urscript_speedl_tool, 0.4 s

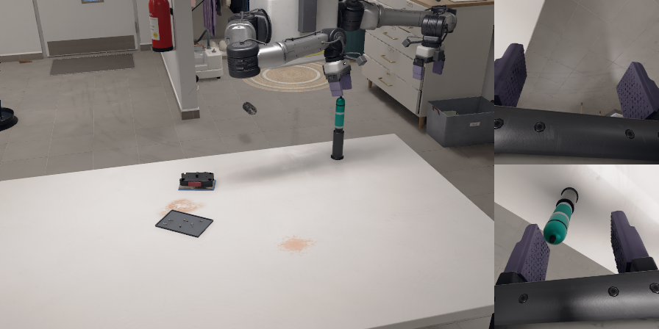R 309 668 1818, 22 97 -13, -53 0 -85, 64. L 646 672 1982, 0 100 0, 84 0 54, 94. Base. Camera 948, -1 46 89, 100 2 0

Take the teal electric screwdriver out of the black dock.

speedl(in_tool([0.000, 0.000, 0.000, 0.00, 0.00, 0.00]), a=5) # right
rq_move(82) # right
speedl(in_tool([0.000, 0.000, 0.000, 0.00, 0.00, 0.00]), a=5) # left
rq_move(0) # left
set_base([-0.053, 0.013, 0.113])
